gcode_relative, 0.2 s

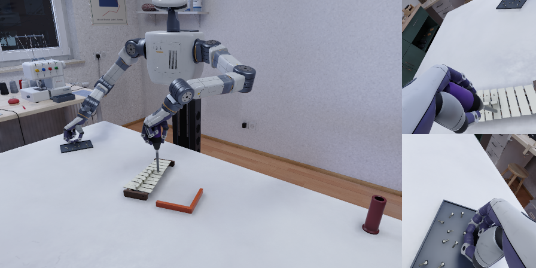R 490 -361 10, 24 21 -95, 66 -75 0, 0, tips 18 39 106, 19 51 108, 7 45 64, -10 43 56, -22 42 51. L 622 193 174, -3 0 -100, -42 91 1, 27, tips 15 -23 124, 24 -65 125, 6 -65 125, -10 -44 56, -22 -42 51. Base. Camera 1510 714 617, -87 -33 -38, -36 93 1

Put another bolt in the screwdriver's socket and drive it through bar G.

T1 G91 G1 X0.3 Y7.0 Z14.6 A0.0 B0.0 C5.2 S0.0
T1 M100 (thumb) 0.9 2.3 -1.9
T1 M100 (index) 0.1 -3.0 -2.9
T1 M100 (middle) 0.0 0.0 -1.4
T2 G91 G1 X-3.9 Y-5.7 Z10.3 A0.0 B0.0 C0.0 S12.4
